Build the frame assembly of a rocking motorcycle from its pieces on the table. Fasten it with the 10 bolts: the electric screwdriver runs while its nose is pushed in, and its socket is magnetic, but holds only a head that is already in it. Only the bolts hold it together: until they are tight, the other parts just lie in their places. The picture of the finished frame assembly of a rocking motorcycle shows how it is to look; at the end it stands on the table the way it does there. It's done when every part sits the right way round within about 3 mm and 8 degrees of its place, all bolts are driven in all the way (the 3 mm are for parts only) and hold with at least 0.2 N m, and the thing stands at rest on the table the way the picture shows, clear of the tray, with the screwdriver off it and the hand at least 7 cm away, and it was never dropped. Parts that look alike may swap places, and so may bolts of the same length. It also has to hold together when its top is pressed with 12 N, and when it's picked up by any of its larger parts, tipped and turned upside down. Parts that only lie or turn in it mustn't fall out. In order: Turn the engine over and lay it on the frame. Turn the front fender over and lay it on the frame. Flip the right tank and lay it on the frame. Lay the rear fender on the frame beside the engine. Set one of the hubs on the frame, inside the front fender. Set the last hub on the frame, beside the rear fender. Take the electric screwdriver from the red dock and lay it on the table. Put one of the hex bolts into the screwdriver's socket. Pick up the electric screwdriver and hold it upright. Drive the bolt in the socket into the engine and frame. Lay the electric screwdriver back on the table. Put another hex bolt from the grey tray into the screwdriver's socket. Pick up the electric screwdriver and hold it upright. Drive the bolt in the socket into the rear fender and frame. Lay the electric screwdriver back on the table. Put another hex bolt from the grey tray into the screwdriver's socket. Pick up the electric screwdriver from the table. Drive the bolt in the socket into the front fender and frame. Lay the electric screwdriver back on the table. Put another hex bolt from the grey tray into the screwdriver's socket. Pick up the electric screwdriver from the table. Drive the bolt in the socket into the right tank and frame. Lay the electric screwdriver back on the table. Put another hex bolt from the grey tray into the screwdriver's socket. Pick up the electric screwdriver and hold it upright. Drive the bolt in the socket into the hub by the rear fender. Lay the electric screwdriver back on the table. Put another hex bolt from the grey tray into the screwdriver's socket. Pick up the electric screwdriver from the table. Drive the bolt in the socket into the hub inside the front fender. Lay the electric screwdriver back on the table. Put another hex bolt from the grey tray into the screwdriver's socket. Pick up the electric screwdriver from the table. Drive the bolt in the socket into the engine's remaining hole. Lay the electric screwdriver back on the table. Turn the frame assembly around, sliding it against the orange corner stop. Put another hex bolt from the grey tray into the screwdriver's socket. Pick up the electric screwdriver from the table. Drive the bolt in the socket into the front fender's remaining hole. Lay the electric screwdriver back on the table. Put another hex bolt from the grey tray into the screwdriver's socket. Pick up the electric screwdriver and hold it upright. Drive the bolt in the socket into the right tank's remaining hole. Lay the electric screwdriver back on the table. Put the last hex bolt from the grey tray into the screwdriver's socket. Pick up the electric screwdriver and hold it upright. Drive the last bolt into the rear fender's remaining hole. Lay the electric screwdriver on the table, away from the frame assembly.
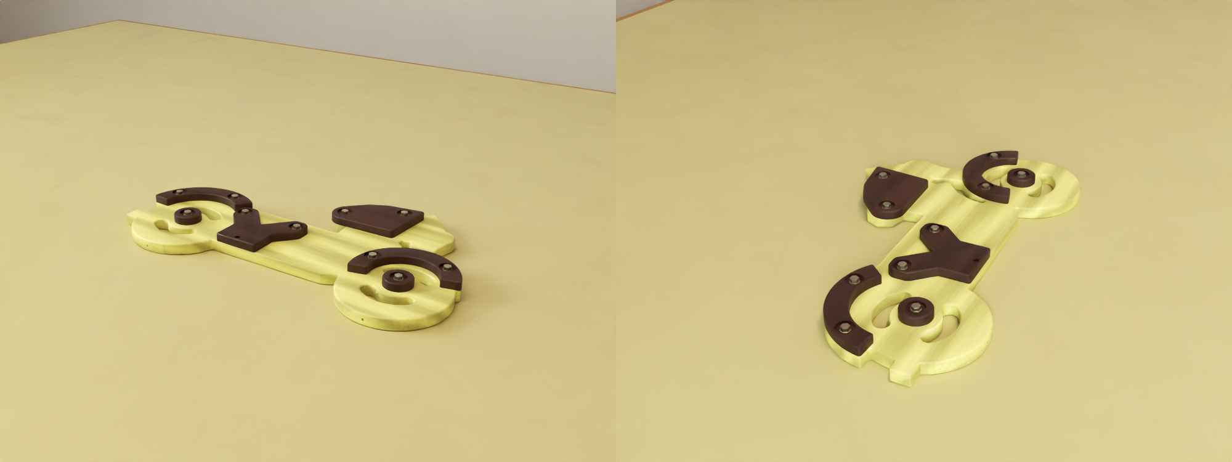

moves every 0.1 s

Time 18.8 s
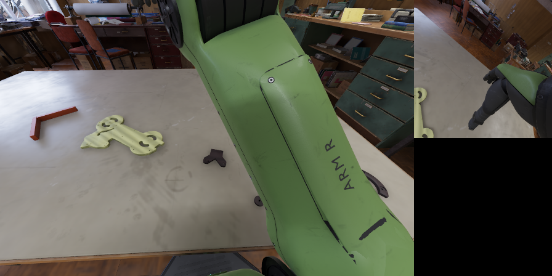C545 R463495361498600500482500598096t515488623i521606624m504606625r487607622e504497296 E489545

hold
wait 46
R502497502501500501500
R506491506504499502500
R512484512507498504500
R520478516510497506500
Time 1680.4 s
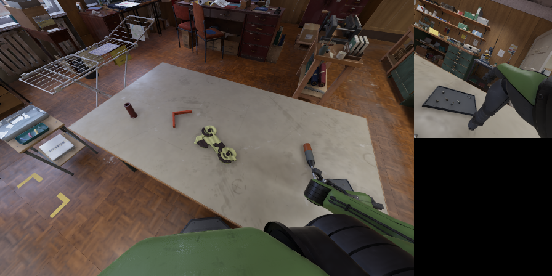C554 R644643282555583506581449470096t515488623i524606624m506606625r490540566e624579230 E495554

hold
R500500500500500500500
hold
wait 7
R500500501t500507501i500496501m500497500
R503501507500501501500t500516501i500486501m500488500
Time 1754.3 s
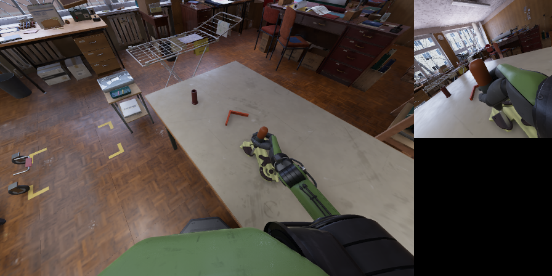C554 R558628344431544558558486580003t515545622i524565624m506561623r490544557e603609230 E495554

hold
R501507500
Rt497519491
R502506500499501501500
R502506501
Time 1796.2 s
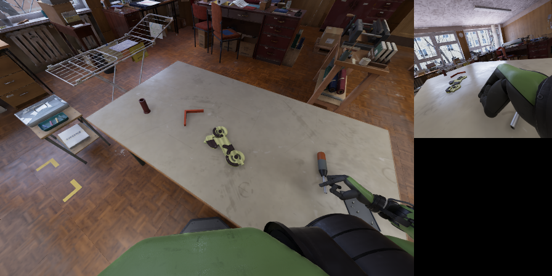C554 R625642296417553515499472596000t521544580i517548624m506544574r490540566e624580233 E495554

R499483500e500484500
R499476500e500475499
R499472499e500472499
R499471499e500471499
R499473500e499472499
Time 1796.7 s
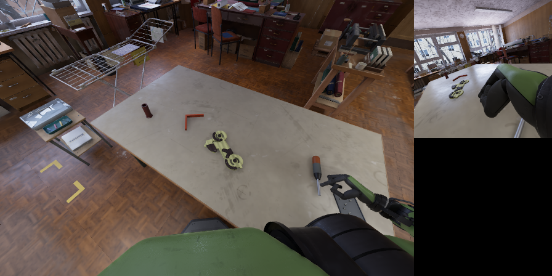C554 R625641296416553514499472596000t521544580i517548624m506544574r490540566e624581233 E495554

R499479500e499477498
R499487499
hold
hold
hold
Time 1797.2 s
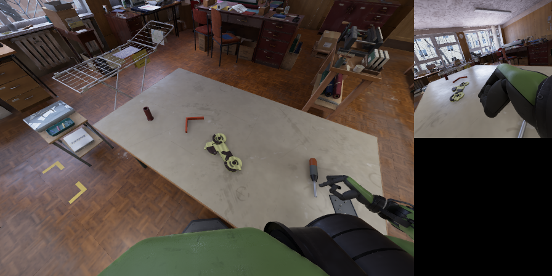C554 R625643296417553515500472596000t521544580i517548624m506544574r490540566e624580233 E495554

hold
hold
hold
hold
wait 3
R500501501499501500500
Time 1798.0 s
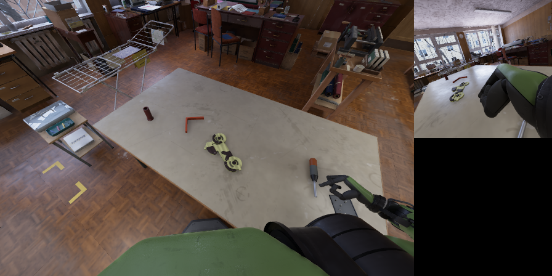C554 R625643296417553515500472596000t521544580i517548624m506544574r490540566e624580233 E495554

R502505505497503498500
R505510509494506496500
R508515512491509494500
R510518513490511494500
R512519513489512493500
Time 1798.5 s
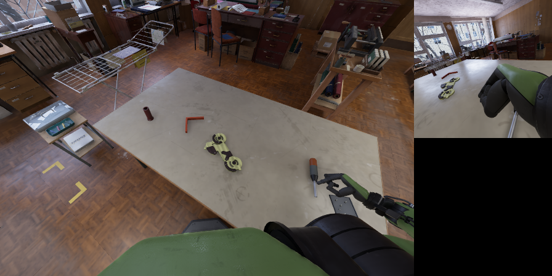C554 R628648301423561518510483598000t521544580i517548624m506544574r490540566e624578233 E495554

R514519512489512492500
R515518510489512491500
R516517508489512491500
R517516506489512491500
R518514504489512491500
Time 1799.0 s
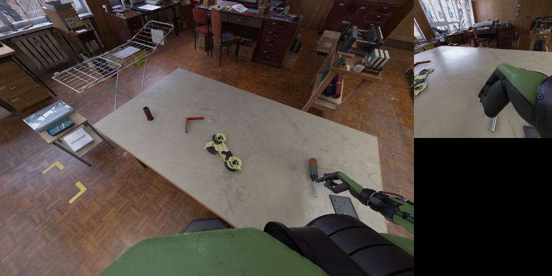C554 R636658305437575520530499595000t521544580i517548624m506544574r490540566e626574234 E495554

R519513501489512490500
R521512499490512490500
R524510495491513492500
R526509491492514493500
R526509491494515494500
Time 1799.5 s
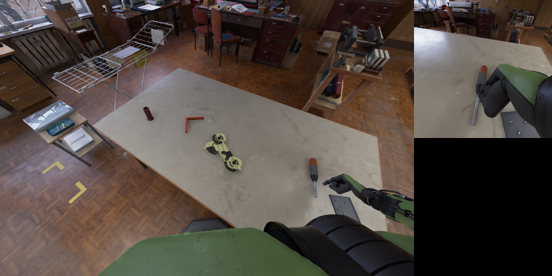C554 R648664304454587518551509585000t521544580i517548624m506544574r490540566e627570236 E495554

R522510492496515493500
R515511497496513491500
R508511502496511488500
R505509504496510486500
R503506503496510486500
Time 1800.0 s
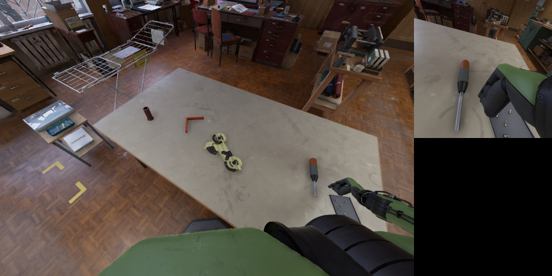C554 R656670303474594520571504571000t521544580i517548624m506544574r490540566e627570235 E495554

R502503500495510486500
R501501498495510486500
R500498496495510486500
R499496495495510487500
R498493492495510487500
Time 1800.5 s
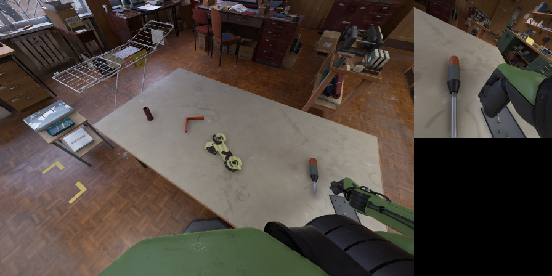C554 R657670302502599514582490557000t521544580i517548624m506544574r490540566e627570235 E495554

R498492490495511487500
R499491487496512487500
R502491483497513488500
R507494479499515491500
R512498475501517493500
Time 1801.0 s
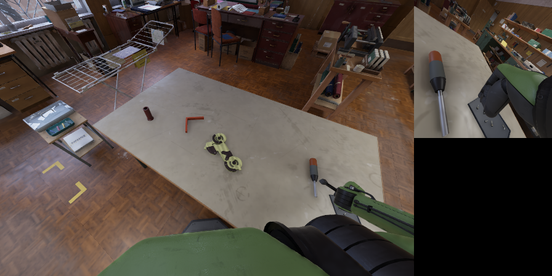C554 R659666294525597506589475538000t521544580i517548624m506544574r490540566e627571233 E495554

R514500472503517494500
R514501472503516495500
R513506471503515497500
R510512474504512500500
R507514482504507503500
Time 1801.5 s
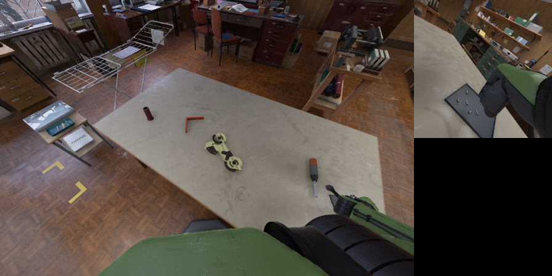C554 R666668280532595503594468511000t521544580i517548624m506544574r490540566e624576228 E495554

R504513491503502505500
R501508497
hold
hold
hold
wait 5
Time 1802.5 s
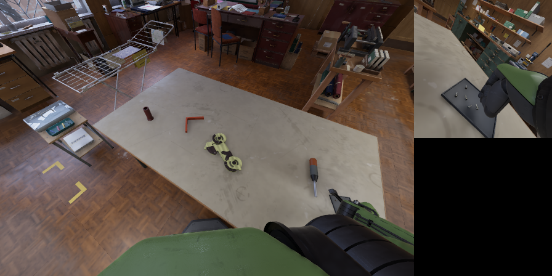C554 R667672278528596506596472509000t521544580i517548624m506544574r490540566e623578226 E495554

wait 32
R500501502501499502500
R500504504502497504500
R501507506503496505500
R501508507503496506500
R501510507503497505500
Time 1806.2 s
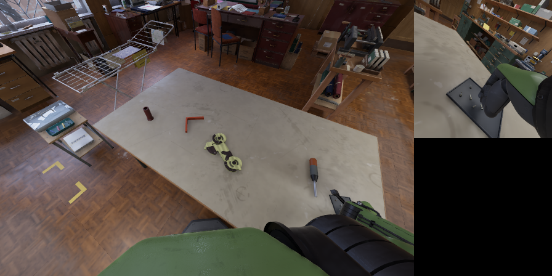C554 R667675280521597510597478512000t521544580i517548624m506544574r490540566e623578226 E495554

R500511504502498504500
R499509503
R497504504
R496501506
R495500505500499500500
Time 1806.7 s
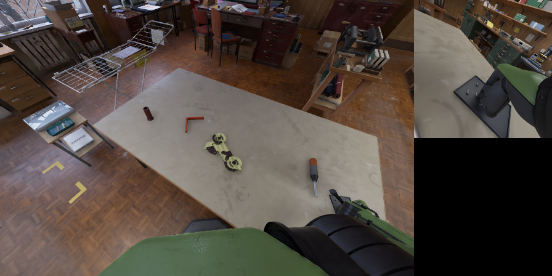C554 R666678282517598512597481514000t521544580i517548624m506544574r490540566e621583225 E495554

R496500505
R497499506
R497499506500499500500
R498499507
R499500507500498500500
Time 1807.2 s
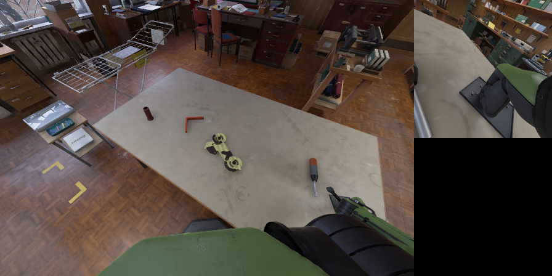C554 R664678285517598512597481516000t521544580i517548624m506544574r490540566e621584226 E495554

R501500507500498500500
R502500507500498500500
R503500506500498500500
R502496504
R501490502501499499500
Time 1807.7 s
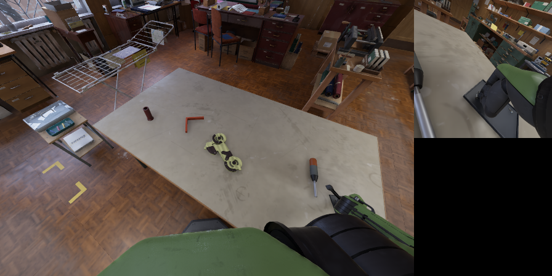C554 R665678288516598513596481519000t521544580i517548624m506544574r490540566e620585227 E495554

R501486499
R503484494501499499500
R504483492499501496500
R504485492497504493500
R503487493496506491500
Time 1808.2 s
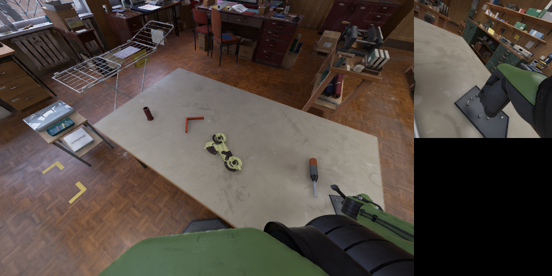C554 R667671287521597513596477518000t521544580i517548624m506544574r490540566e625574229 E495554

R502489494497506492500
R501492496498504495500
R501496498
R500499499499500499500
hold
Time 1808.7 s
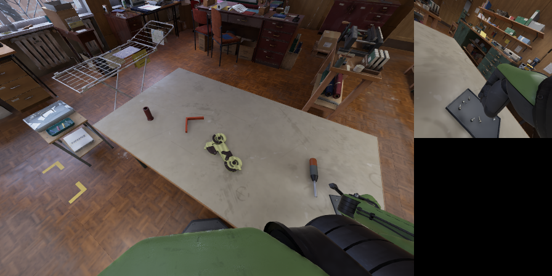C554 R668667284531595508594468513000t521544580i517548624m506544574r490540566e625574230 E495554

hold
hold
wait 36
R500497500500501499500
R500494500499502497500
R500491500499502496500
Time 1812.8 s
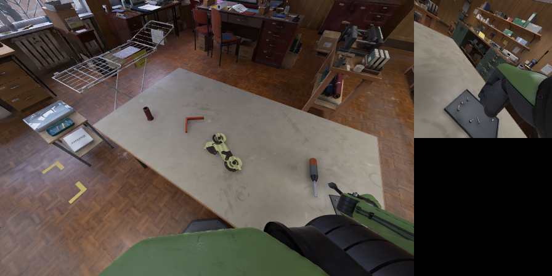C554 R668665284534594506593466512000t521544580i517548624m506544574r490540566e625574230 E495554

R500490500499502495500
R500492500499502497500
hold
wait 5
Rt500500502i499503501
Rt499499515i498517504
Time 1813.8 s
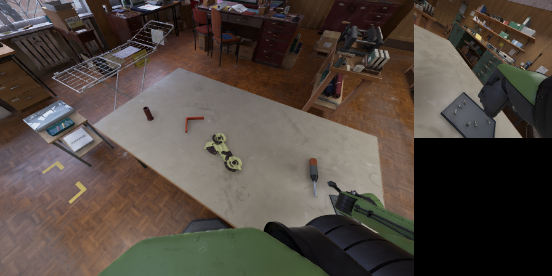C554 R668663284537593505592462510000t521544581i517548625m506544574r490540566e626573231 E495554

Rt497483537i497538504
Rt495455540i499548499
Rt496449526i500535497
Rt498462507i501524495
Rt499482498
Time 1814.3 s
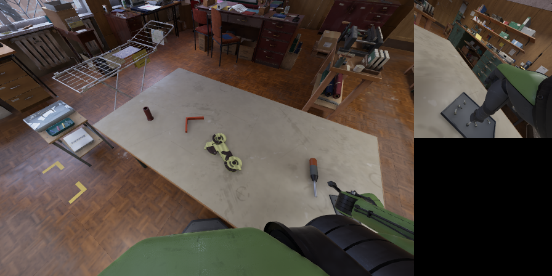C554 R668663284537593505592462510056t516499625i515596627m506544574r490540566e626573231 E495554

Rt500493498
hold
hold
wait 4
Rt500506502i500498501
R501503502499498502500t500516501i500489501
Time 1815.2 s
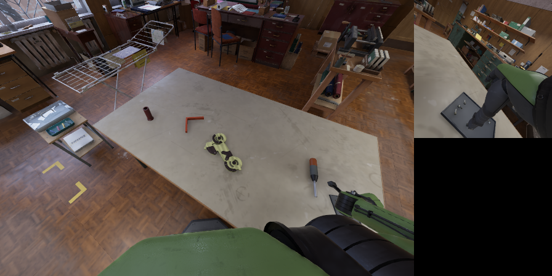C554 R668663284537593505592462510070t515489623i516603625m506544574r490540566e626573231 E495554

R503508503498494504500t500516499i500488501
R506512504497490507500t499511496i499488496
R507515505496487508500t499508492i499490489
R506514504495486507500t500511484i500488482
R504512502494485506500t501511486i501490486
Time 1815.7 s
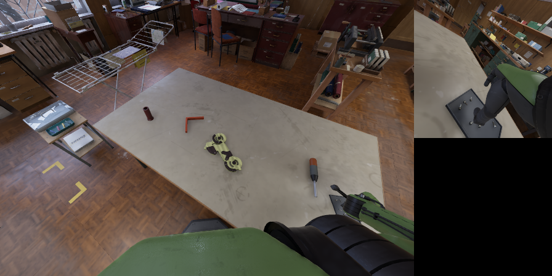C554 R670668286527596505592472526040t515509619i515583618m506544574r490540566e625574230 E495554

R504510501493485505500t501511491i502490493
R503508501494485505500t501510497i501490499
R503508502498487507500t501512499i501488500
R504508503502489510500i501495500
R503506503505490512500t501505500i501495500
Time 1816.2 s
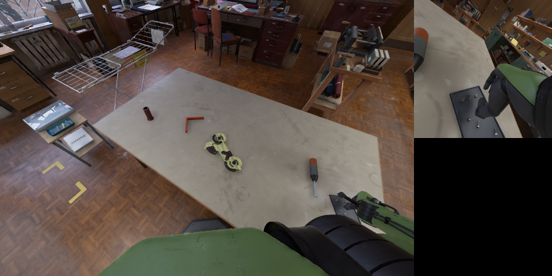C554 R672674287514599503584487552012t517528606i517566608m506543574r490540566e625574230 E495554

R502504502506490513500t501503500i501496500
R500501500506490513500t500494499i500498499
R499499498506490513500t500498499i501495498m500500497r500500498
R498496496506490513500t500501499i501494498r500500497
R496495495506490512500t500504499m500500497r500500497
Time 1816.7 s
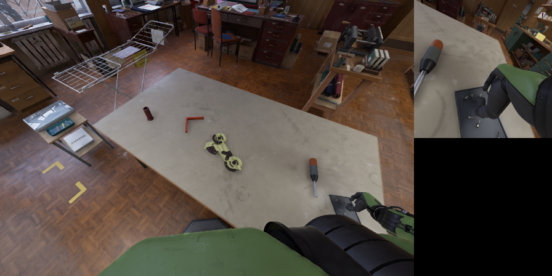C554 R672674286488598513575500567009t517528606i519560606m506543572r490540564e625574230 E495554

R494495492504488509500t500503499m500500497r500500497
R492496488502486506500t500500501i499504502m500500503r500500502
R491498485501484503500t500501501m500499503r500500504
R490501483501485502500
R491505487500490499500m500501501
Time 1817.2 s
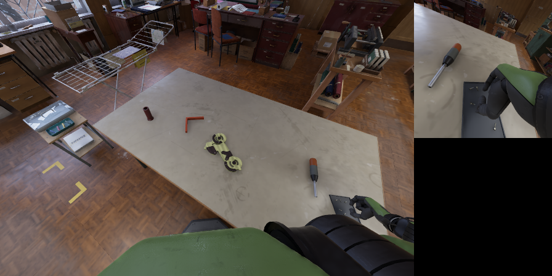C554 R668673280475596512556504583006t517531606i518561608m506543573r490540566e624576228 E495554

R494509492498497496500m500501501
R497508497
hold
hold
hold
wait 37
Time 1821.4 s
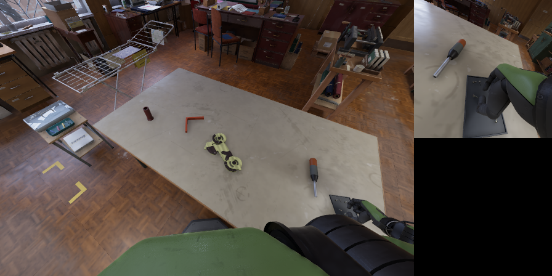C554 R666676278478597510553504584006t517532606i518562608m506544574r490540566e624577226 E495554

R498502501500501499500
R496506502499501497500
R494509503499502496500
R493510504499503496500
R494510503500503496500
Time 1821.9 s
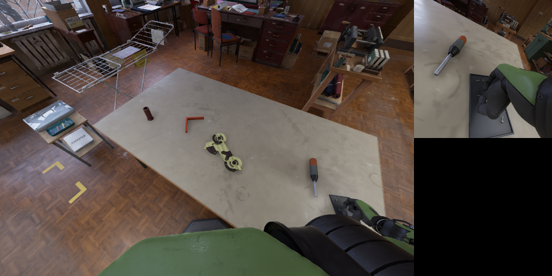C554 R664679279482598509556503583006t517532606i518562608m506544574r490540566e623578226 E495554

R496510502501502496500
R498509500
R500507500501501499500
R501504500501501499500
R500502500t500500501
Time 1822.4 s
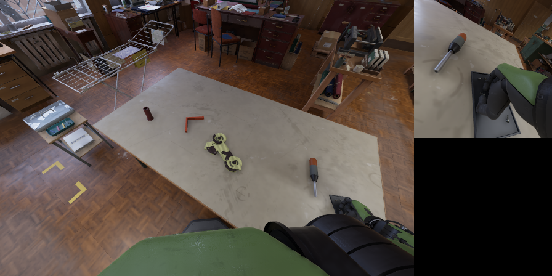C554 R664683280487598511558499581006t518532605i518561607m506544574r490540566e621583224 E495554

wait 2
Rt500501501i500499500
Rt500503500i500497499m500500498r500500498
Rt501506498i501494497m500500497r500500497
Rm500500497
Rt500504499m500500497r500500497
